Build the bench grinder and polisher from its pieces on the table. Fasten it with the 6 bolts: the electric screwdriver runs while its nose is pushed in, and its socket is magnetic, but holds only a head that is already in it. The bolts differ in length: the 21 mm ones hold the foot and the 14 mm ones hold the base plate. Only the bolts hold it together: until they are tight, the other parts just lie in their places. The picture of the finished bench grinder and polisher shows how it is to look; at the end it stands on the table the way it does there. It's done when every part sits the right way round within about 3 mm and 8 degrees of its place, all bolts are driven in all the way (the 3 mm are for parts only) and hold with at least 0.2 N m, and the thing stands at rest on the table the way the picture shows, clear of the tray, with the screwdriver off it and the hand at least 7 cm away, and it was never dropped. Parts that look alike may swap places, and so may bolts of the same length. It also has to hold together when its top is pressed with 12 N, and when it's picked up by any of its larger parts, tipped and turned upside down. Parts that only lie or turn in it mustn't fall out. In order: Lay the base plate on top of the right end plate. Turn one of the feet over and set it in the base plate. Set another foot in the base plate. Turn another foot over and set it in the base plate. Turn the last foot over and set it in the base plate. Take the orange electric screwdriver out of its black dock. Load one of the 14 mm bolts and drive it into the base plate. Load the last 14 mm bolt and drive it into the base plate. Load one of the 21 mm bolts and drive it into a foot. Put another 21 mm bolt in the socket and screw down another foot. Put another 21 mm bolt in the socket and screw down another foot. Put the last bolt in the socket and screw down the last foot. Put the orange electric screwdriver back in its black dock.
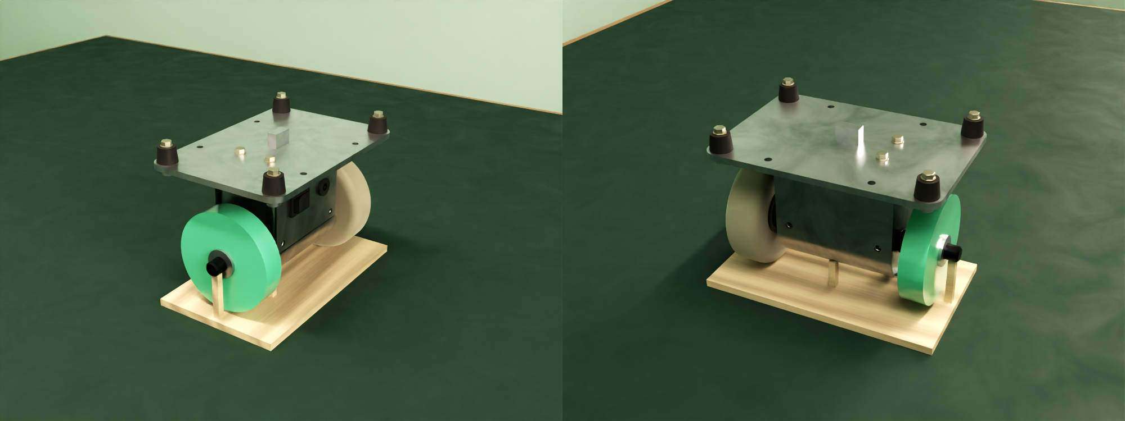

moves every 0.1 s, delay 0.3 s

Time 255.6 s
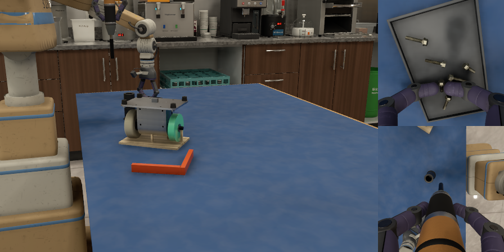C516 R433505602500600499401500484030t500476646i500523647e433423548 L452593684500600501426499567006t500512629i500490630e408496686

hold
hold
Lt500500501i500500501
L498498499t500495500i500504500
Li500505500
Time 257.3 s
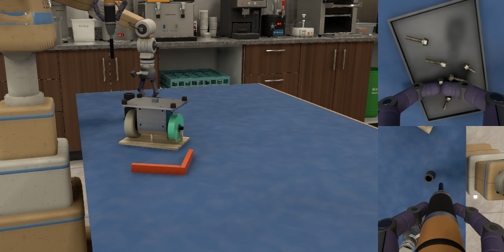C516 R433504602500600499401500484030t500476646i500523647e433423548 L453593684500600502425499567000t500508629i500493630e408496686

hold
Le499508495
hold
L496496499
L497492499
L498490499
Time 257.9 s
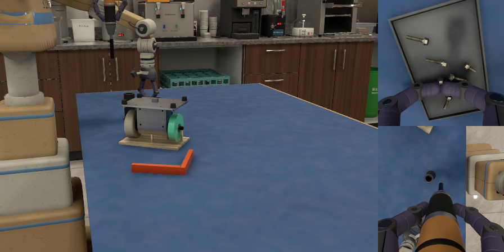C516 R433505602500600499401500484030t500476646i500523647e432424548 L453593684500600502425499567000t500508629i500493630e407497686

L498490498
L498490498
L498490499
L498492499
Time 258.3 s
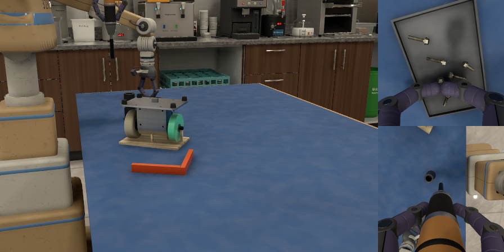C516 R433505602500600499401500484030t500476646i500523647e432424548 L453591684500600502425499567000t500507629i500493630e407496688

hold
hold
hold
hold
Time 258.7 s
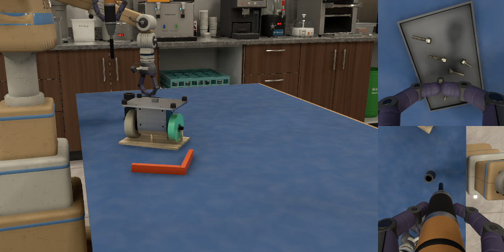C516 R433504602500600499401500484030t500476646i500523647e432424548 L453588683500600502425499567000t500507629i500493630e407495690

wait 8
Li500510494
hold
hold
Lt500495497
hold
Rt500525490
L498497499
L498496499
L498494499
L497487499
L494480499
L487474496
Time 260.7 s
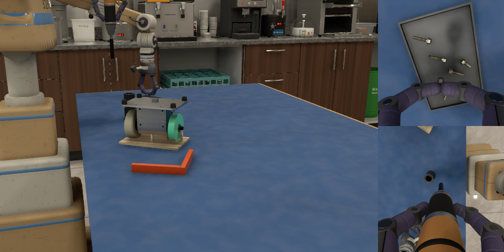C516 R433505602500600499401500484030t500476646i500523647e432424548 L453587683500600502425499567000t500507629i500493630e407494690

L479472492e489485526
L469474488e488481527
L462476485e488478525
L458480483e488477521
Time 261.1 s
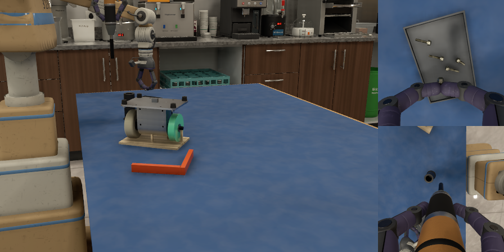C516 R433505602500600499401500484030t500476646i500523647e432424548 L450580683500600502425499567000t500507629i500493630e405491696

L455484481498499501500e488482517
L460488477495497499500
L470490473491493498500
L482490467484488496500
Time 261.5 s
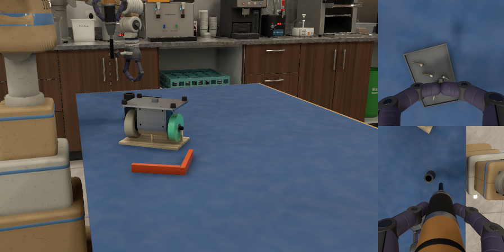C516 R433505602500600499401500484030t500476646i500523647e432424548 L436571677501600502425500567000t500507629i500493630e399482708

L494489463479484494500
L500489459475481494500
L503490457473481495500e475518516
L504491457471482496500
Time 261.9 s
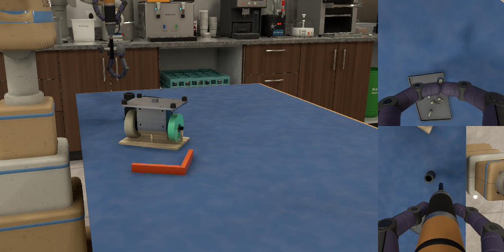C516 R433505602500600499401500484030t500476646i500523647e433423548 L424567668505600493421508561000t500507629i500493630e392482715

L504491458470483497500
L505490459469483498500
L505491459469484500500
L505490457468486501500
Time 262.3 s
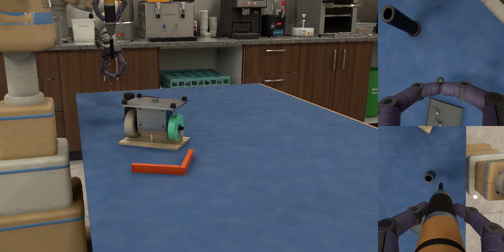C516 R433505602500600499401500484030t500476646i500523647e433424548 L425562647520588457409534526000t500507629i500493630e381489721

L505489456468488502500
L505490458467489503500e487534486
L506492459466490503500
L506493459467492504500
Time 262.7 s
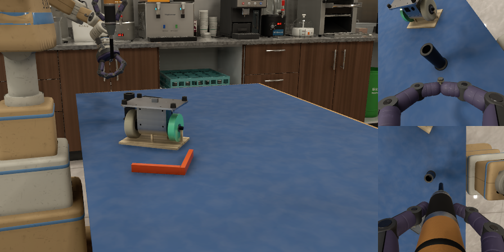C516 R433504602500600499401500484030t500476646i500523647e433423548 L428557629533563430407536488000t500507629i500493630e372502722

L505493458468494505500
L505493464473496504500
L504495472479498503500
L502497483487499501500
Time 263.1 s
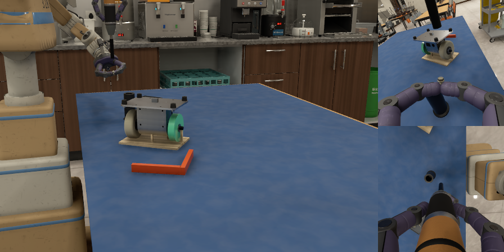C516 R433505602500600499401500484030t500476646i500523647e433423548 L431553612541528413409518463000t500507629i500493630e368517714

L500498492494499500500
hold
hold
hold
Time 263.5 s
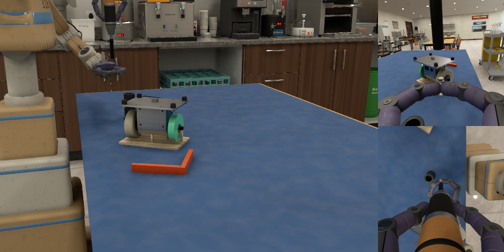C516 R433505602500600499401500484030t500476646i500523647e433423548 L433550601543504410410502457000t500507629i500493630e367528702

hold
hold
Li500510493
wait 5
Lt500496498
hold
hold
hold
hold
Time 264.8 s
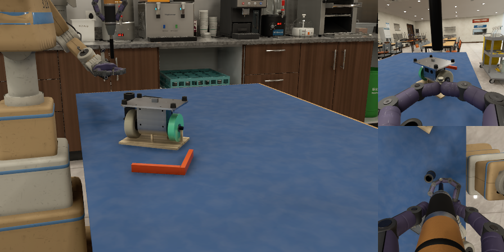C516 R433505602500600499401500484030t500476646i500523647e433423548 L433550600544501410410501456000t500507629i500493630e366529702

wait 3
R498499498
R498501497
R499506497
R499513496
R499514496 L500499499
R500512497
R500507498
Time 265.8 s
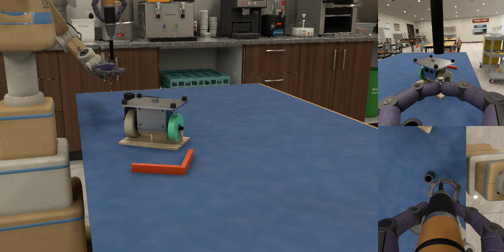C516 R433506601500600499401500484030t500476646i500523647e434424548 L433550600544501410410501456000t500507629i500493630e366529702

R499503498
L499498499
hold
R499498499
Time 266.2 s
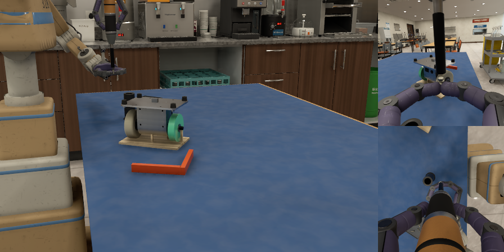C516 R433512600500600499401500484030t500476646i500523647e436428548 L433550600544501410410501456000t500507629i500493630e367529701

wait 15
R500499499
R500500499
R500500499
R499500498
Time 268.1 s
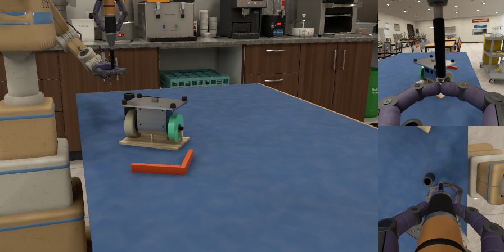C516 R433513600500600499401500484030t500476646i500523647e437428548 L433550600544501410410501456000t500507629i500493630e367529702

hold
R499499499
R501499499 L499498499i500510492
R501499500
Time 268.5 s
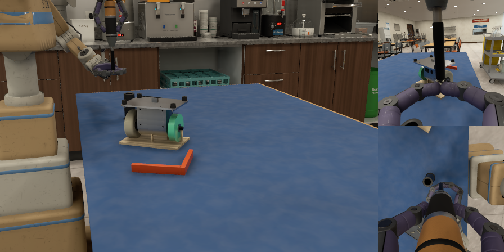C516 R433514600500600499401500484030t500476646i500523647e437429548 L433550600544501410410501456000t500507629i500493630e367529702

R499498500
R497498500
R497499499
R497499498
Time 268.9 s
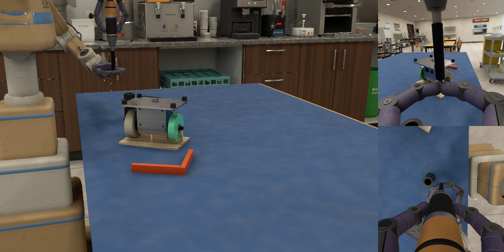C516 R434514601500600499401500484030t500476646i500523647e437429549 L433550600544501410410501456000t500507629i500493630e367529702

R497498497
R498498497
R500499497
R501499497
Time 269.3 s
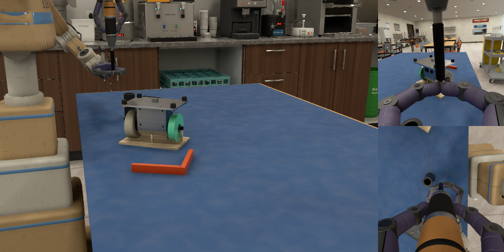C516 R433514600500600499401500484030t500476646i500523647e437429549 L433550600544501410410501456000t500507629i500493630e366529702

R501499499
R501498500
R500498500
R499498500
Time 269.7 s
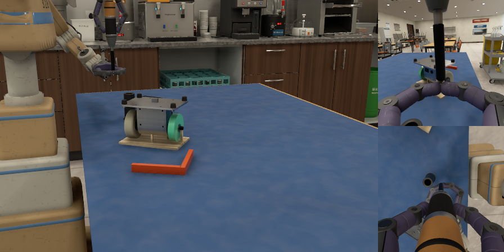C516 R433514600500600499401500484030t500476646i500523647e437429548 L433550600544501410410501456000t500507630i500493630e367529701

R498498499
R498498499
hold
hold
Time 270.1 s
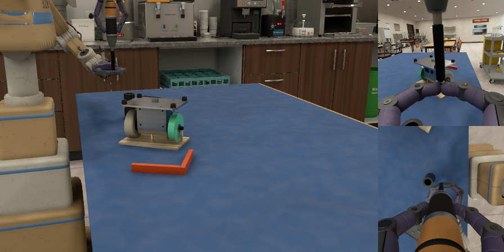C516 R434514600500600499401500484030t500476646i500523647e437429548 L433550600544501410410501456000t500507630i500493630e367529702

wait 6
R499498499501496500500
R498497500501489500500
R498497500500483500500
R497498499500481500500
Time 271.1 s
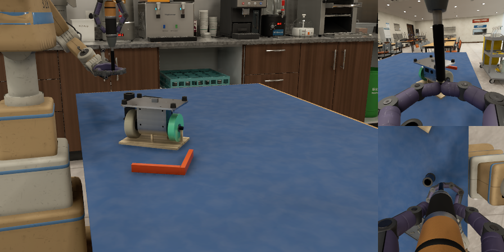C516 R433514600500600499401500484030t500476646i500523647e437429549 L433550600544501410410501456000t500507630i500493630e367529702

R498498498500481500500e497496499
R499498497500480500500
R500498498501480500500
R500498499501481500500
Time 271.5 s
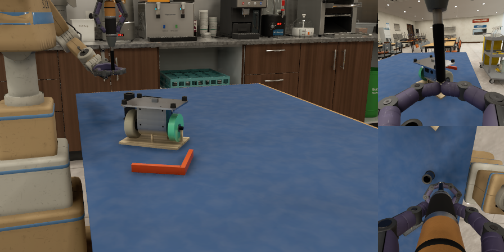C516 R433514601500600499406500467030t500476646i500523647e437428549 L433550600544501410410501456000t500507630i500493630e367529702

R500498500500481500500
R499498500500481499500
R498498499500481499500
R498498498500481500500
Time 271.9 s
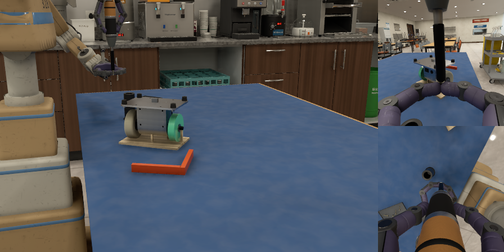C516 R434514600500600499421500438030t500476646i500523647e436427548 L433550600544501410410501456000t500507630i500493630e367529702

R499499498500481500500
R499499499500481500500e496496500
R499498499500481500500
R499497499501481500500 L499500499t500494496i500508496
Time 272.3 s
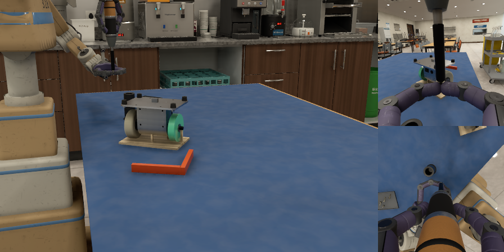C516 R434514601501600499442500419030t500476646i500523647e435426548 L433550600544501410410501456000t500507630i500493630e367529702

R499497499501480500500
R499497499500481500500 L499499499t500495497
R499497499500481499500 Lt500495497
R499498499500481499500
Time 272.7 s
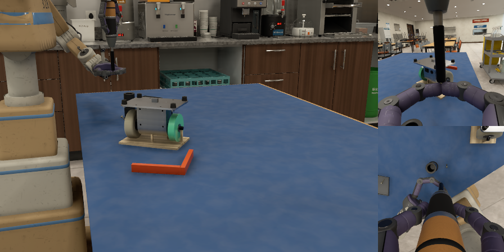C516 R434514601501600500467500406030t500476646i500523647e433424548 L433550600544501410410501456000t500507629i500495629e367529702

R499498498500485500500
R499499498
R499499498
hold
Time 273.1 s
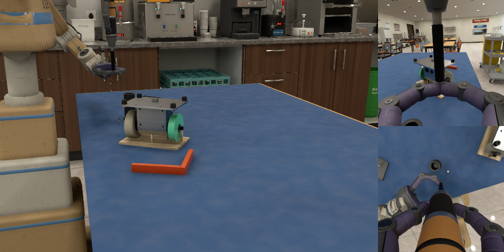C516 R434514601502600500495500400030t500476646i500523647e432423548 L433550600544501410410501456000t500506629i500495629e367529702

hold
R499496499
hold
hold
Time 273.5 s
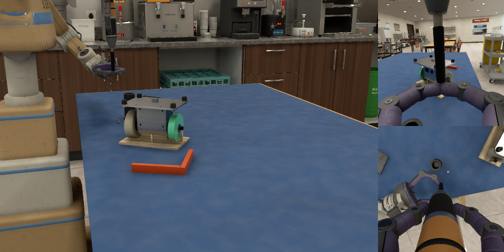C516 R434515601501600500501500400030t500476646i500523647e432423548 L433550600544501410410501456000t500506629i500495629e367529702

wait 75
R499497498500501500500 L499499500t500491494i500514491
R499496498500503500500 L498499501t500488491i500518487
R498494499500511500500 L496499507502500499500t500488492
R498492500500520500500 L494500514506500498500
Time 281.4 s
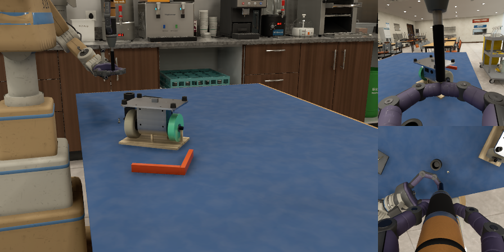C516 R434514601501600500501500400030t500476646i500523647e432423548 L433550600544501410410501456000t500506629i500495629e367529702

R498491500500528500500 L493501522513501495500t500490494i500515490
R499490501500532500500 L493502528521502491500t500489493i500518488e502472529
R499489501500533500500 L494503532528504489500t500491494i500515490
R499489501500533500500i500465482e498499501 L495504533532507488500t500497498i500507496
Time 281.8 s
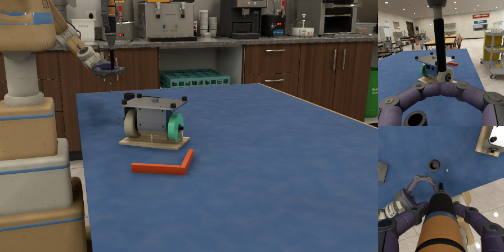C516 R434513601501600500480500402030t500476646i500523647e432423548 L431550605544506410410505456000t500505629i500495629e365527705

R499490500500533500500 L496505534533510488500t500504500i500496500
R499490499500534500500 L496505534534512488500t500503501i500496501
R499490499500534500500 L495506535534514489500t500505500i500494501
R499490499500534500500 L495507536533516491500t500503501
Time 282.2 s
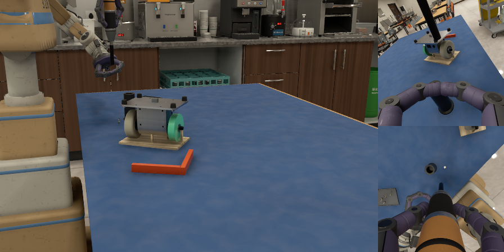C516 R433509601501600499436500423030t500476646i500523646e432423548 L429554618541535416411536472000t500506629i500495630e366514717

R500490497500531500500 L494507536532518492500t500503500i500496500
R501492494500526500500e499497497 L494507535531519494500t500502500i500497500
R503494487500517500500 L495507534530521496500t500502500
R505496480500509500500 L494507535531523497500t500502500i500498500
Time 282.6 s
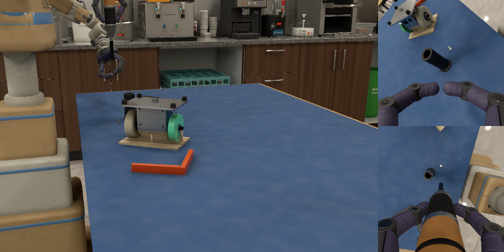C516 R433506602500600499407500463030t500476646i500523646e433424548 L426558634533566433417554512005t500511630i500490630e370500724

R507497475 L494507534530525499500
R507497474e503498478 L495506532528525502500t500502500i500498500e533476484
R506497475 L496507533527526504500
R504498477 L496507533526526505500
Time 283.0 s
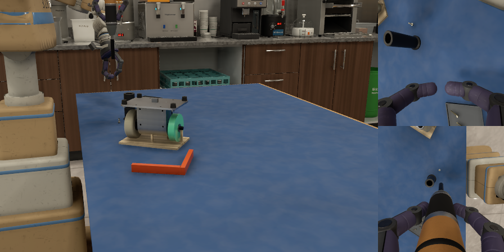C516 R435504596500600499401500484030t500476646i500523646e434423543 L423563651522588458432544558010t500513630i500487630e378489724

R502499484 L496504528522523506500e529481478
R500499492 L497498522517519506500e526475478
R499498497 L499484513511511505500e518468483
L500470505506505502500e510461489
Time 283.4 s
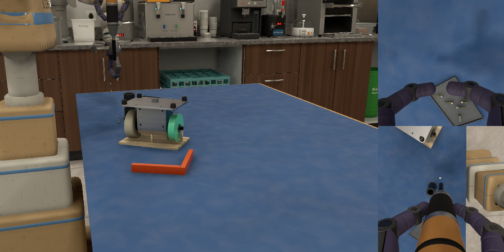C516 R438504586500600499401500484030t500476646i500523646e436423533 L421566666507599488459514590013t500515630i500486630e389481718

L500466501e503464493
L499466499e499466495
L499475498500500501500
L499488499
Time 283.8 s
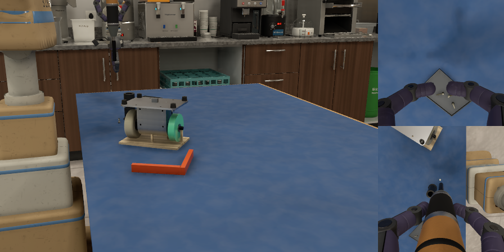C516 R438505585500600499401500484030t500476646i500523646e436422532 L421559672502600501472500596013t500515630i500485630e396468711

L499496499
hold
hold
hold
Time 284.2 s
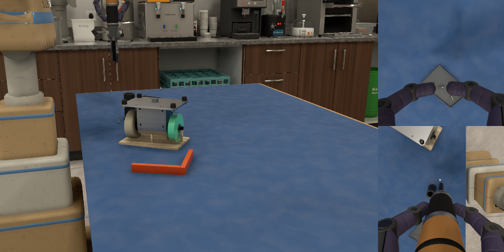C516 R438505585500600499401500484030t500476646i500523646e436422532 L421551672501600501472499596013t500515630i500485630e395458711

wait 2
B500497500
B500487500
B500472500
B500459500
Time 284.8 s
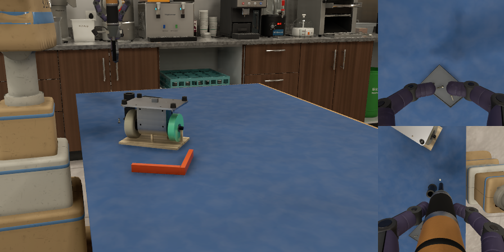C516 R438505585500600499401500484030t500476646i500523646e436422532 L421550672501600501472499596013t500515630i500485630e395458711

L501497495 B500449500
B500444500
B500444500
B501448500
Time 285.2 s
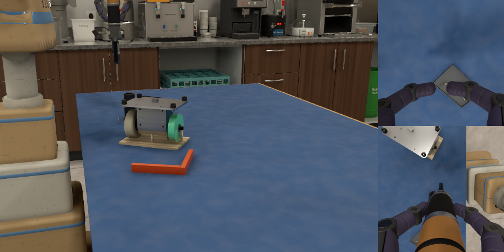C516 R442504572500600499401500484030t500476646i500523646e439423520 L425550659501600501472499596013t500515630i500485630e399458700

B501457500
B500471500
B499486500
hold
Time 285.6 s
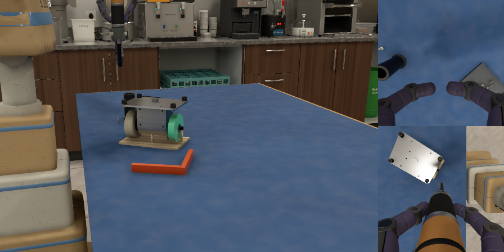C516 R448505550500600499401500484030t500476646i500523646e446422499 L432550637501600501472499596013t500515630i500485630e405458678

hold
hold
hold
hold
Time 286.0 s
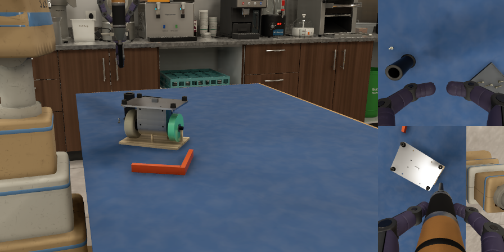C516 R449504545500600499401500484030t500476646i500523646e448422492 L433550632501600501472499596013t500515630i500485630e407458671

hold
hold
hold
hold
